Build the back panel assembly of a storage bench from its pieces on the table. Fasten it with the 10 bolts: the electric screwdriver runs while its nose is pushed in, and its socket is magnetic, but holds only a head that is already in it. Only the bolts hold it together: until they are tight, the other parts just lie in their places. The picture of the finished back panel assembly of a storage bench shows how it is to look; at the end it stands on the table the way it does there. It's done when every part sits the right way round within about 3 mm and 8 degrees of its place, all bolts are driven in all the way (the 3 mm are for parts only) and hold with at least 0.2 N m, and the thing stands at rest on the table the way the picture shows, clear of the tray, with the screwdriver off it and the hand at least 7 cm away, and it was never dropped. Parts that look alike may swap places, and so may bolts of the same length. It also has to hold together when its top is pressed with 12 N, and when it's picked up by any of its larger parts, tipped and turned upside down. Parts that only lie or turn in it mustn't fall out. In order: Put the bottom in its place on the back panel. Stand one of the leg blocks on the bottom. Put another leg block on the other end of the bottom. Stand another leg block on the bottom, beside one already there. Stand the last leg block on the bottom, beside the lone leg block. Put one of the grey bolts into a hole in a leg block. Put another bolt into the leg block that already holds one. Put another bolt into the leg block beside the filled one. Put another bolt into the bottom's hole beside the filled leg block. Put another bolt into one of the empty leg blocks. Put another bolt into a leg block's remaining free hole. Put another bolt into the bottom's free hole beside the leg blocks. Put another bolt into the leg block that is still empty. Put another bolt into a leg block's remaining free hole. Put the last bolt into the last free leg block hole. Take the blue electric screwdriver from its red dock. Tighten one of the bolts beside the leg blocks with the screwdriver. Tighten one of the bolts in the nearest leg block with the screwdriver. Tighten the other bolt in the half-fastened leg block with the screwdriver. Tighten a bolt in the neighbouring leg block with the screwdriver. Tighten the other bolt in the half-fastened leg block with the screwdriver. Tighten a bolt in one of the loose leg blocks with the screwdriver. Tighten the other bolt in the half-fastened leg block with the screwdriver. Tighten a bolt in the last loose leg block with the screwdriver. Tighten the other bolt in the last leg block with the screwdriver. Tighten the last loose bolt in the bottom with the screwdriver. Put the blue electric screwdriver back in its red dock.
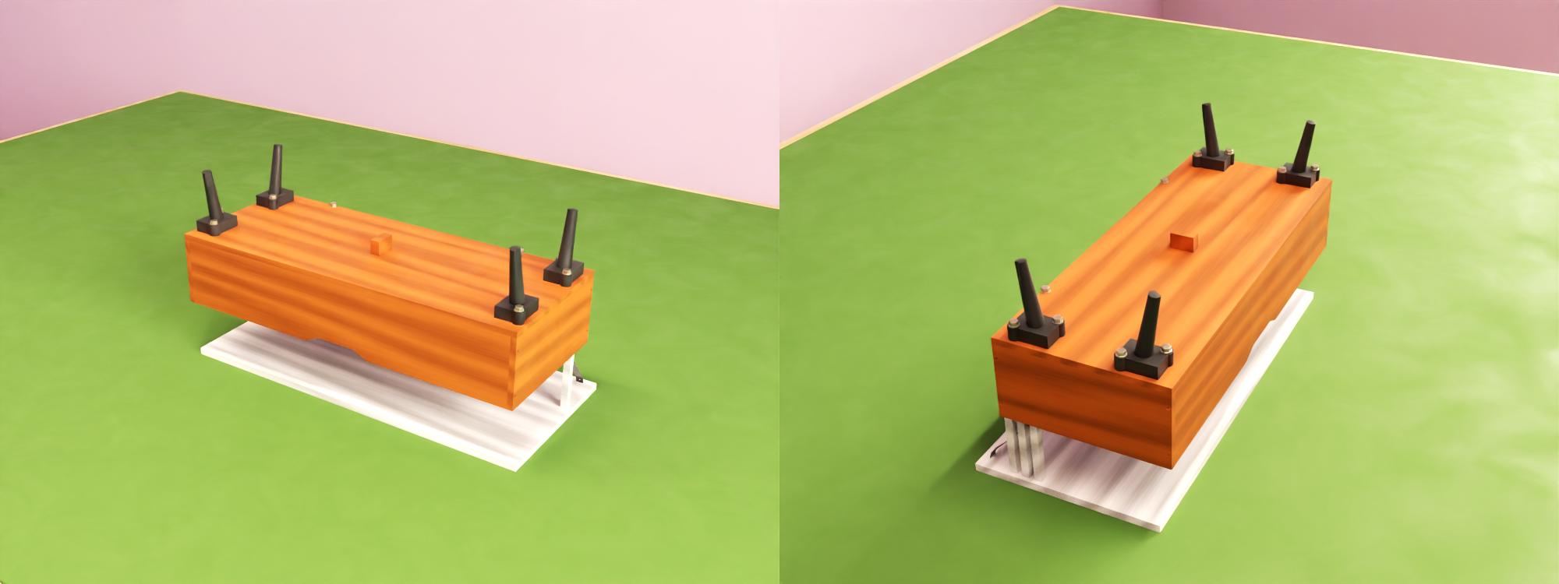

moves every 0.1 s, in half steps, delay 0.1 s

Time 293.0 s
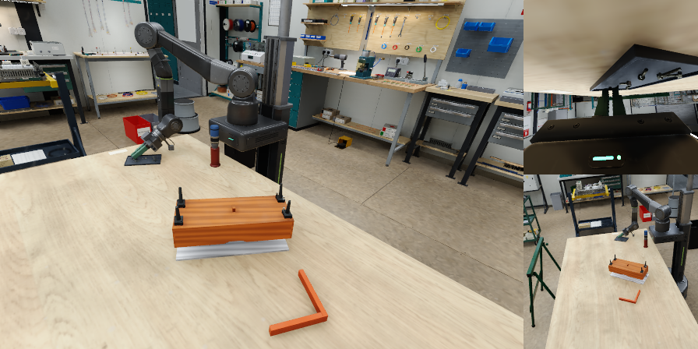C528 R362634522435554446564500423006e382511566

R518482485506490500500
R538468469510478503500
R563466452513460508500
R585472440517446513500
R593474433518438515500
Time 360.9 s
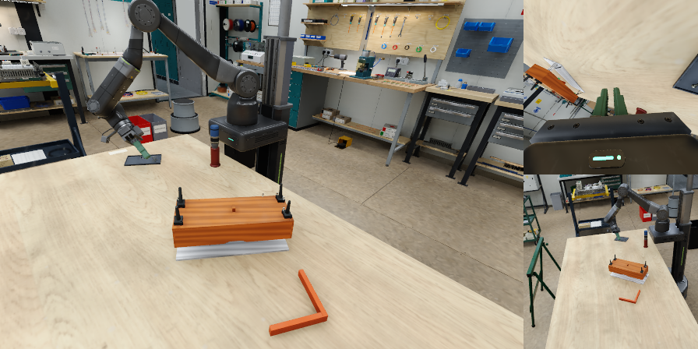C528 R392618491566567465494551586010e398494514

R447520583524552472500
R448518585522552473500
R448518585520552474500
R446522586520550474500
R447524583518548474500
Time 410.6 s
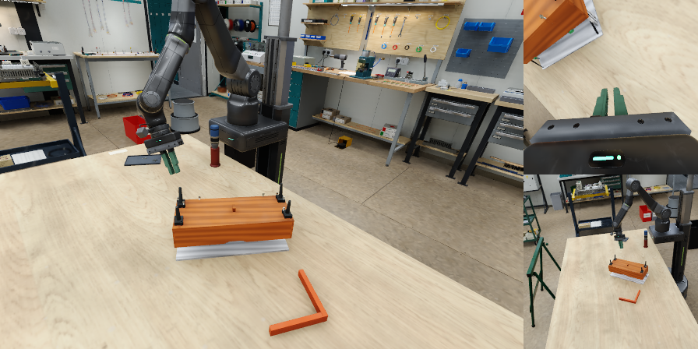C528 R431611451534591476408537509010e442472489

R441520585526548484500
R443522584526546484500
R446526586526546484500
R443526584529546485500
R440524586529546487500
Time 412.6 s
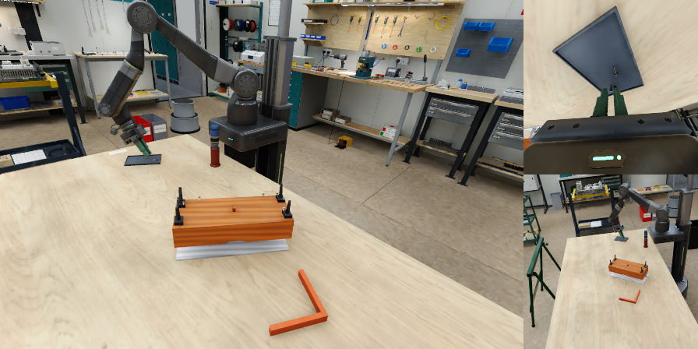C528 R381630521550587493513500599010e393496522

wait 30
R508500499
R526502497501506502500
R542508493501512502500
R542514493498512501500
R531518493498508501500
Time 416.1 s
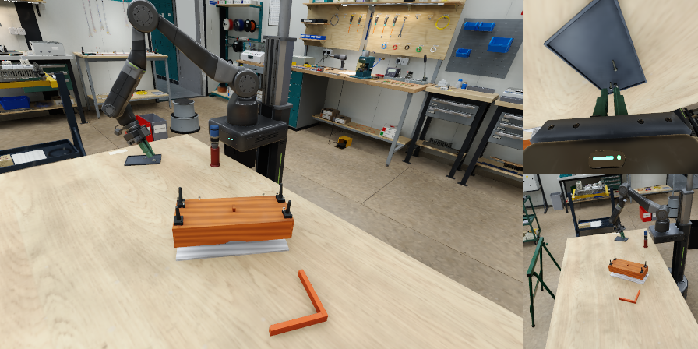C528 R385631520549587492518500598010e394494522

R516514496
R506508498
R502506499
R503506501
R503504501
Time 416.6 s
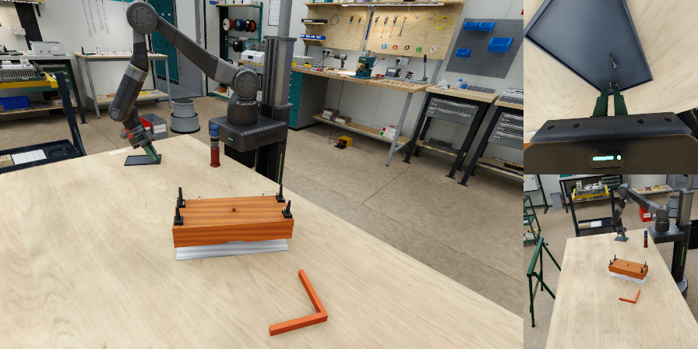C528 R389635519548587489521501598010e394496521

R503506501
hold
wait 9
R503504501500500500490
hold
hold
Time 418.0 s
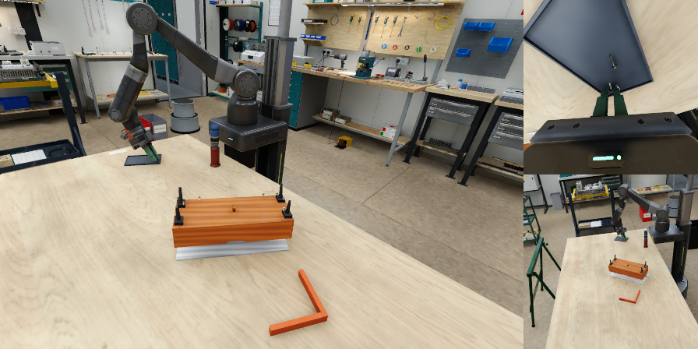C528 R389635519549587489521500598010e393497521

hold
hold
hold
hold
hold
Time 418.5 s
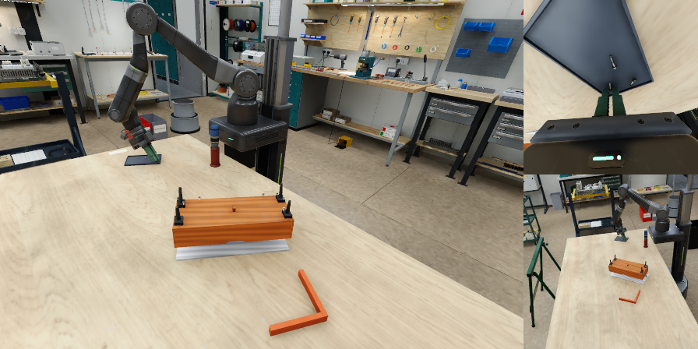C528 R389635519549587489521500598006e393497521

hold
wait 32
R503502501
R499492498501506502500
R495480498501514502500
R488480496501526502500
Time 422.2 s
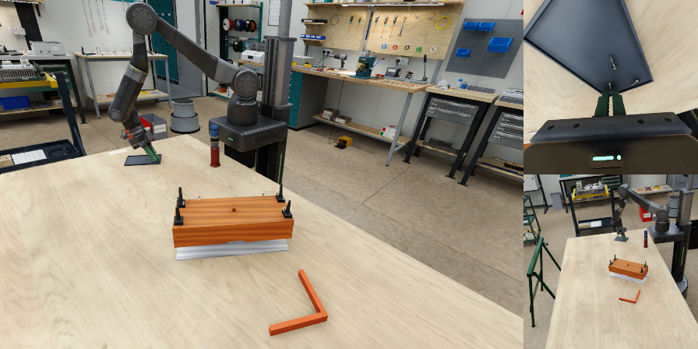C528 R389634519548587488523500597006e394496521

R480490492500540500500
R480500490500540500500
R485504493497530499500
R492508496497518499500
R499512498500508500500
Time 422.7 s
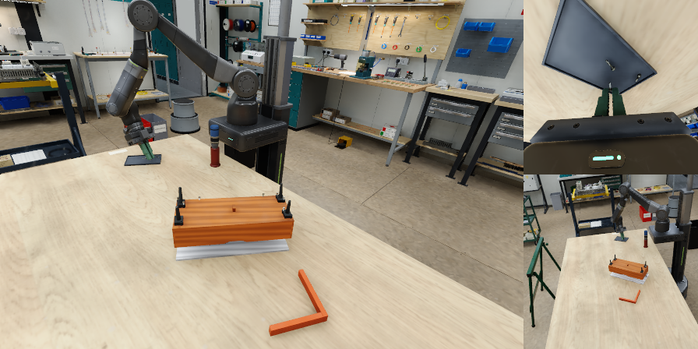C528 R384633517543587475550500586006e393494527

R502510499
R502506499
R502504499
hold
hold
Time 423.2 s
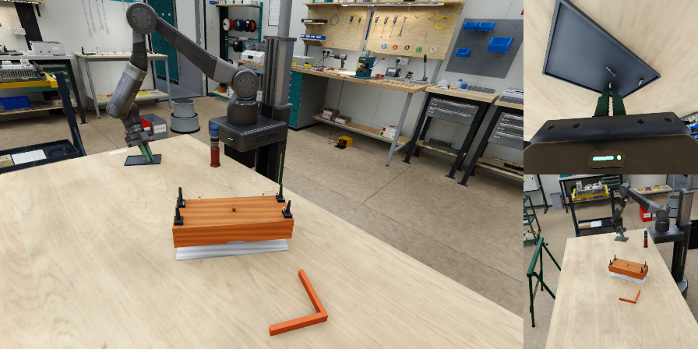C528 R384635517542587473554500584006e392496527

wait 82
R503500501500500500514
R503500501500500500507
hold
hold
R501494502
R500476511496502495500
R495464527488506485500
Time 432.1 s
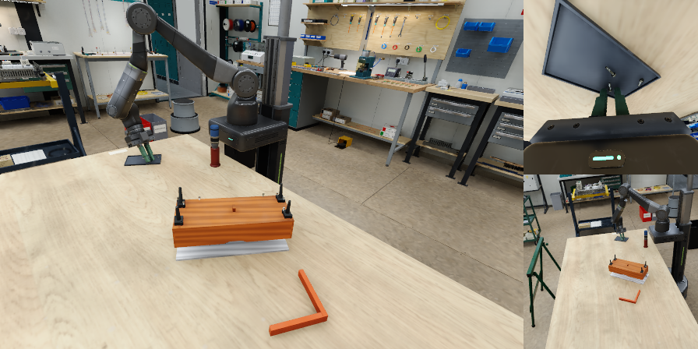C528 R384634517543586473554500584013e392495528

R486472556476510468500
R483486576468512458500
R484492574471512461500
R491492557478510470500
R498496535486506479500
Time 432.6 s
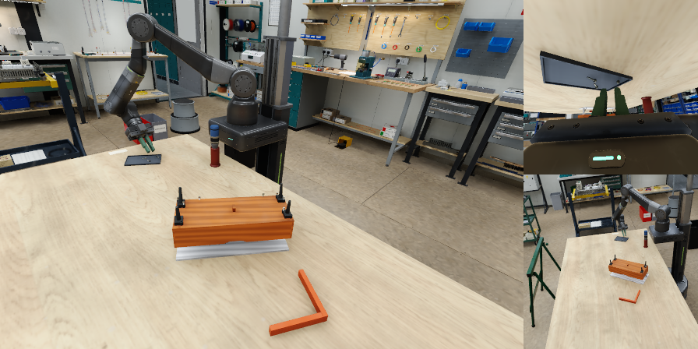C528 R380629532560565453561501579013e383506547

R500500517491502488500
R500500506
hold
hold
hold
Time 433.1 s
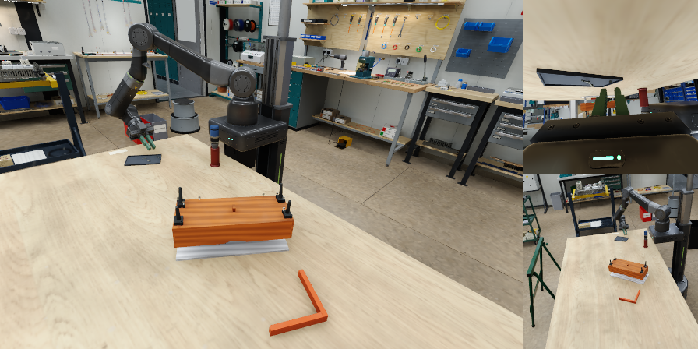C528 R379629537565555447563501578013e380512554

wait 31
R511500494
R525504480500502500500
R532508471
R531516474500502500500
R524518483
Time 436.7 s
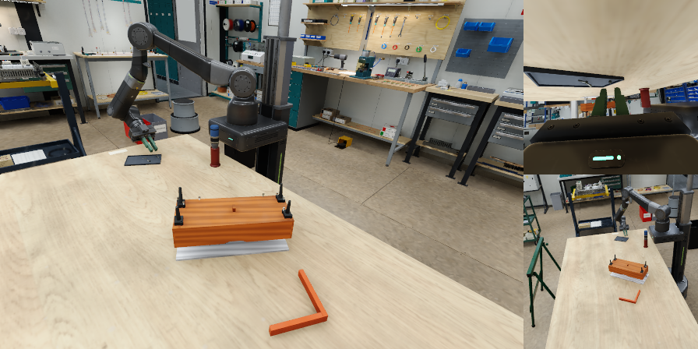C528 R384630533564555446564500577013e380512551

R514512493
R505508496
R502506499
R502504499
R502504499
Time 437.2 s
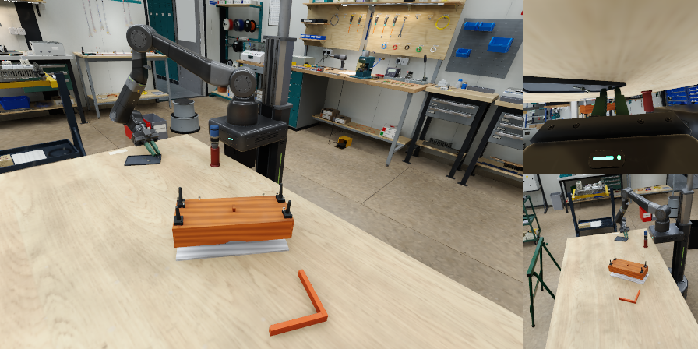C528 R386634531564555446564500577013e380514550

hold
hold
R503500501500500500487
hold
hold
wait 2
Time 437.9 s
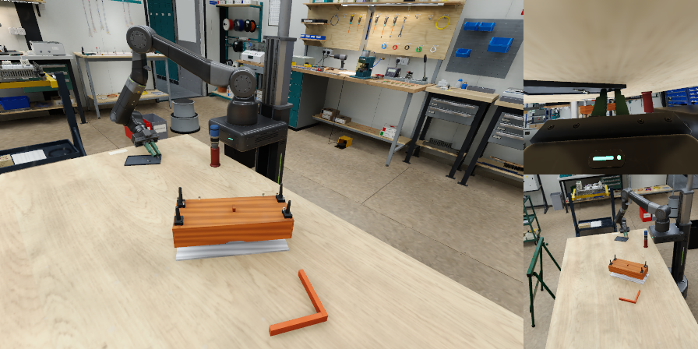C528 R386634531564554446564500577006e380515550

hold
hold
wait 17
R507488491498498505500
R511472479495494508500
R520464456487486517500
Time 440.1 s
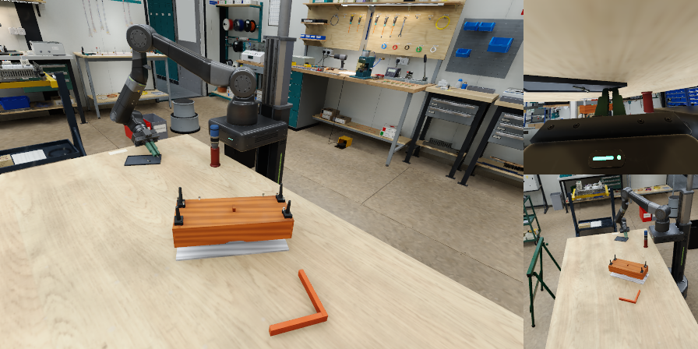C528 R387632529563555446563504578006e381511548

R532470431479476529500
R541474413474472535500
R544472410472470535500
R542468410472468535500
R542464410474466535500
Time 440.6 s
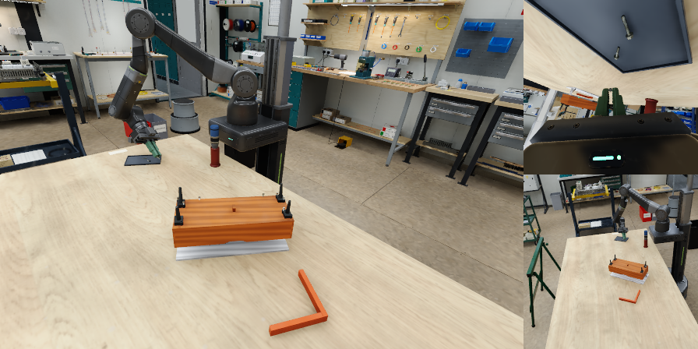C528 R397624506559562449534538586006e390498531

R542464410474466535500
R540464411474466535500
R539464414474466535500
R539464414476464534500
R539462414476462534500
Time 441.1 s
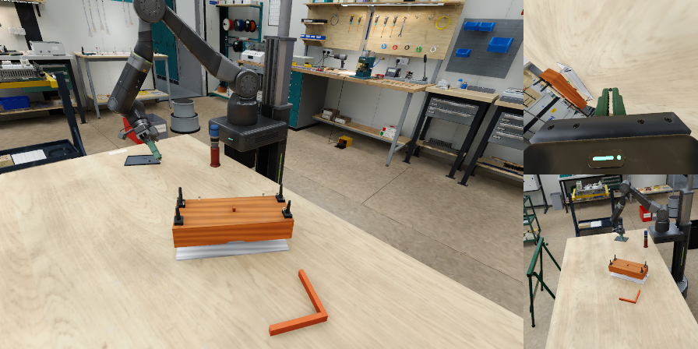C528 R407615482554570453489562578006e406484513

R538462412476462534500
R541462413478462533500
R541462413479462531500
R541464413479462531500
R539466414479460531500
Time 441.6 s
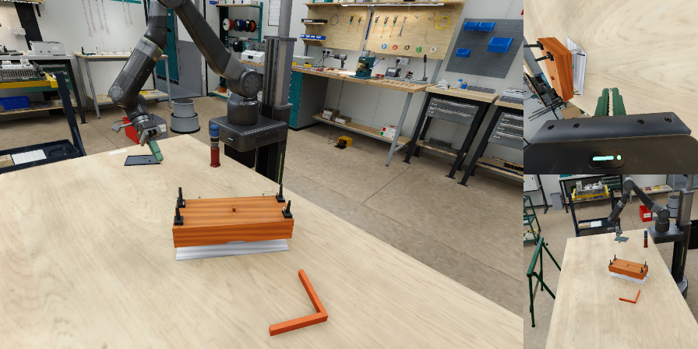C528 R417605460548576456448565555006e421475503

R541464413479458531500
R542462410481458530500
R540464411481458530500
R538464412481458530500
R538464416483458530500
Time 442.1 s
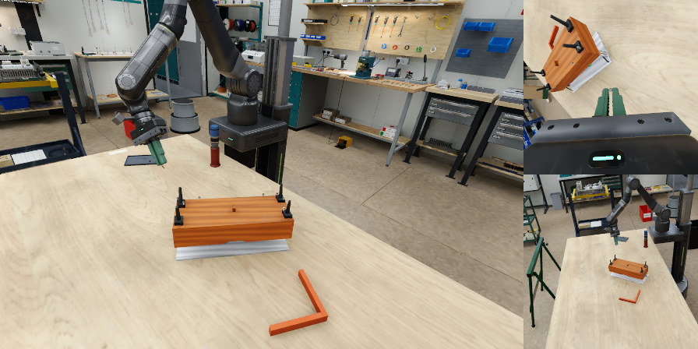C528 R429595433542582460414549511006e442469493

R538462418485456529500
R538466416485454529500
R538472412485454529500
R540484411484454527500
R543498412484452527500
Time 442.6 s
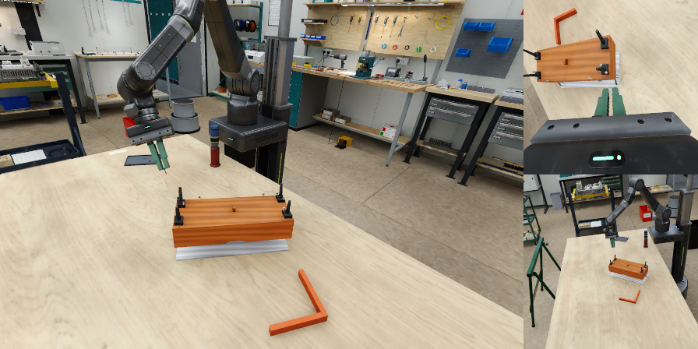C528 R439587411535587465408526471006e453469487

R542510415486454526500
R538516418488456526500
R533526433492466518500
R526536454495480510500
R516538473498490505500
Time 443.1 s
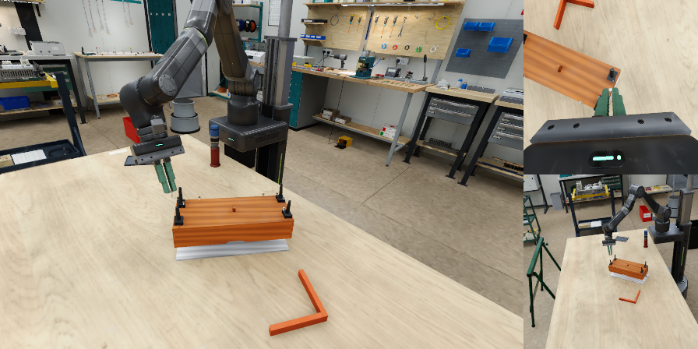C528 R449592389529590469423503436006e462478474

R510534486
R504524494
R502512499
R501504502
R501504504
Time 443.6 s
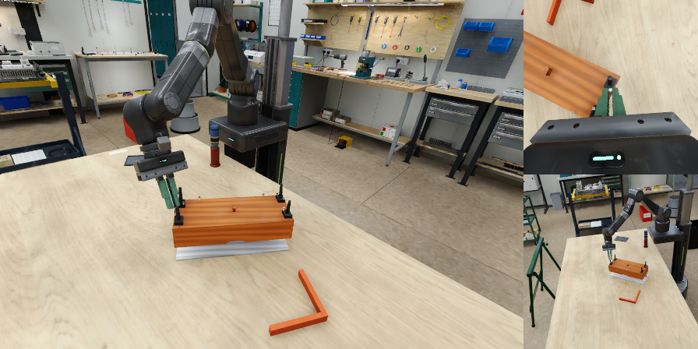C528 R451600386529591469425502434006e463485468

R501504502
R501504502
hold
hold
R499498503498500501500
hold
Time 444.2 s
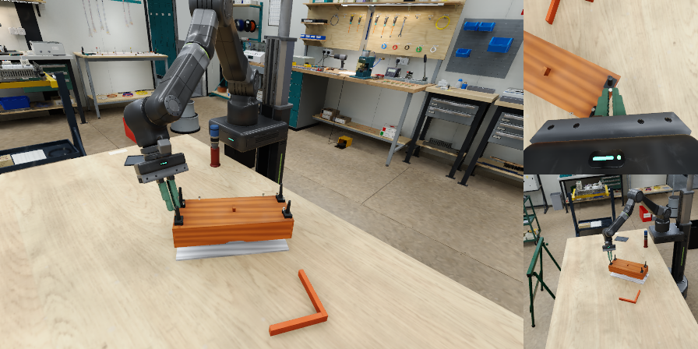C528 R451601386529591469425502434006e463486468

hold
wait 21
R501500504
R499502504
R499502504
R499502504
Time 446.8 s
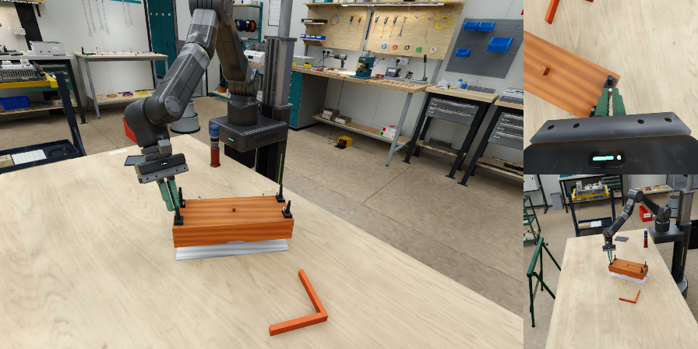C528 R451601386529591469425501434006e463486468

R499504504
R499504503
R501504502
R501504502
hold
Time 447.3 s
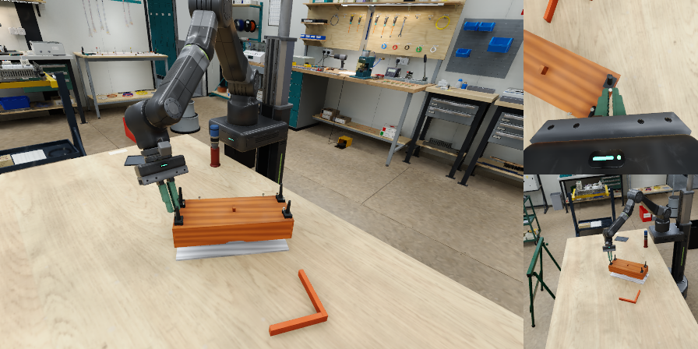C528 R451602386529590469425501434006e463486467

hold
hold
hold
hold
hold
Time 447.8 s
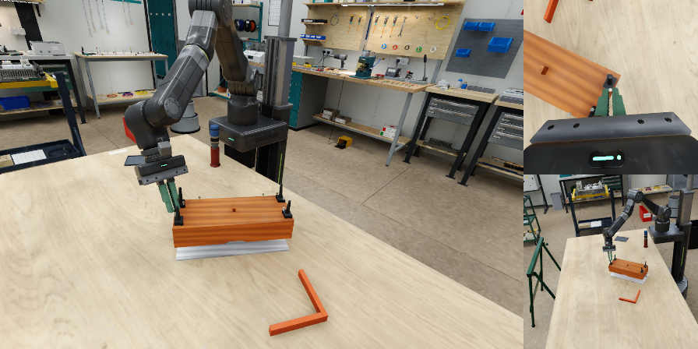C528 R451602386529590468425501434006e463486467

hold
hold
hold
hold
hold
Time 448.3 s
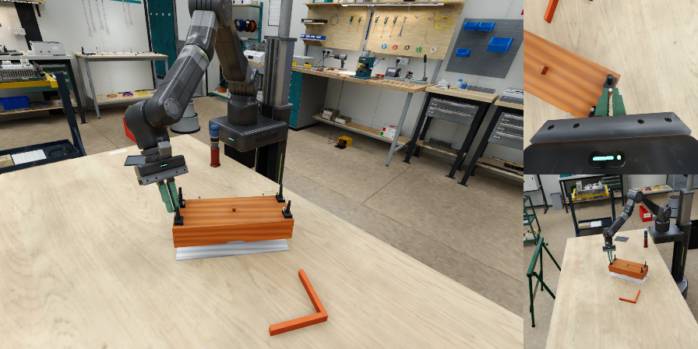C528 R451602386529590468425501434006e463486467

hold
hold
hold
hold
hold
hold
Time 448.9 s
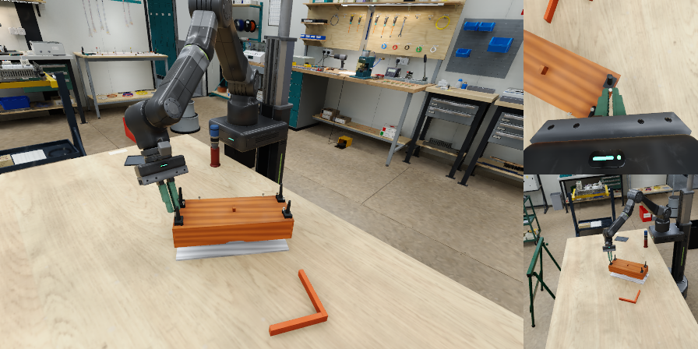C528 R451602386529590468425501434006e463486467

hold
hold
hold
hold
hold
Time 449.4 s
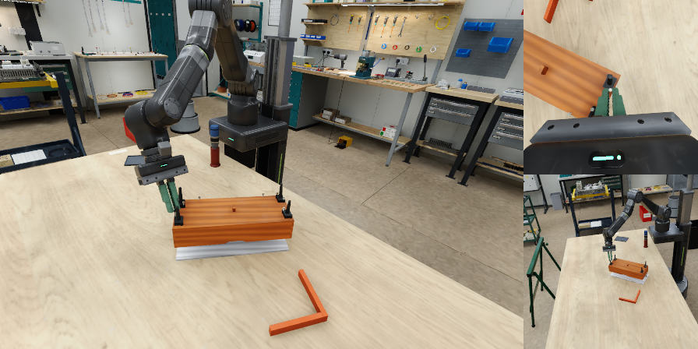C528 R451602386529590468425501434006e463486467

hold
hold
hold
hold
hold
hold
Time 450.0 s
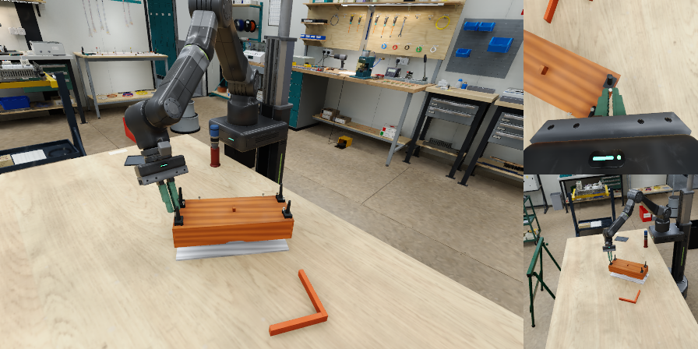C528 R451602386529590468425501434006e463486467

R501502502
R503502503
hold
hold
hold
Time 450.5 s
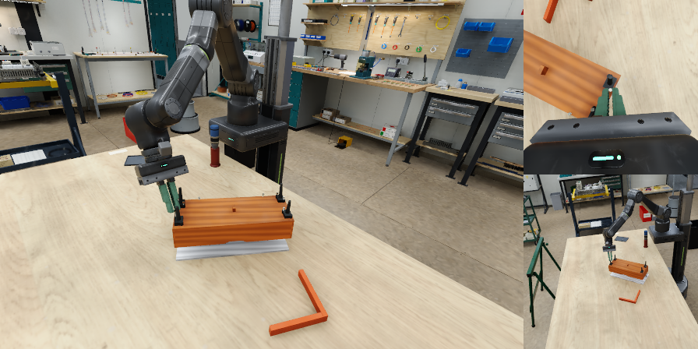C528 R451602386529590468425501434006e463486467

R504502505
R504504505
hold
R501502502
R499500503
